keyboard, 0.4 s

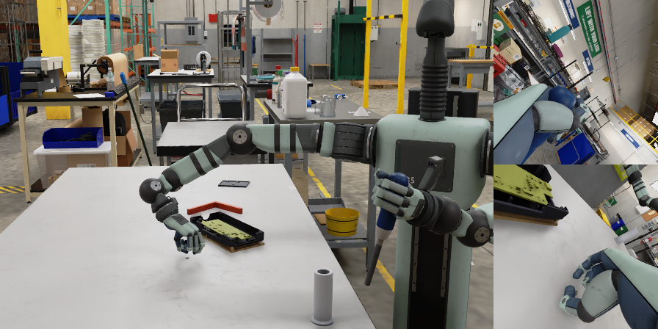R -156 581 1503, 8 100 -4, 86 -9 -50, 7, tips 14 26 91, 15 53 92, 6 37 62, -8 34 55. L 196 235 938, -92 -40 3, 0 8 100, 0, tips 30 -53 87, 16 -30 66, 5 -27 63, -8 -23 60. Base. Camera 589, 0 22 98, 100 1 0

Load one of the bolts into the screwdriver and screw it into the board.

R> d1 f4 w1 q1 x1
